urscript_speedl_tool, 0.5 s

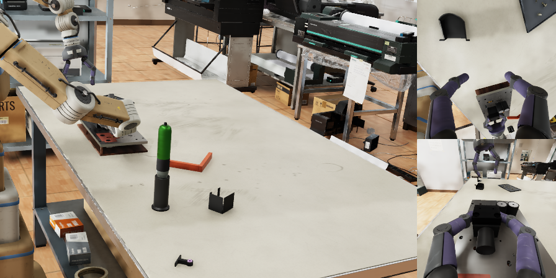R -313 623 1949, -41 19 89, 91 0 42, 36, tips 0 -27 146, 0 26 146. L -440 586 2216, 26 96 -14, 93 -20 31, 68, tips 0 43 146, 0 -42 147. Base. Camera 1457, 3 33 94, 100 -8 0

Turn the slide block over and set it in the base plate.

speedl(in_tool([0.000, 0.000, 0.000, 0.00, 0.00, 0.00]), a=5) # right
rq_move(141) # right
set_thumb([0.000, -0.019, 0.000]) # right
set_index([0.000, 0.019, 0.000]) # right
speedl(in_tool([0.000, 0.000, 0.000, 0.00, 0.00, 0.00]), a=5) # left
rq_move(118) # left
set_thumb([0.000, 0.000, 0.000]) # left
set_index([0.000, 0.000, 0.000]) # left
set_base([0.000, 0.000, 0.000])
